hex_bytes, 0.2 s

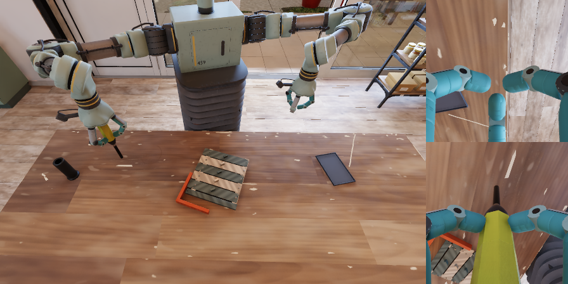R -353 518 442, -4 100 1, 24 0 97, 25, tips 0 -21 132, 18 10 133, -17 10 133. L 335 572 640, 0 100 0, -45 0 90, 15, tips 0 15 133, 14 -8 133, -14 -8 133. Base. Camera 748, -1 78 63, 100 1 0

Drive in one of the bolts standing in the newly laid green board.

5E88AE8438027FC880EDD800800800800800800800800800800800800800800800E52800800800800800800800800800800800800
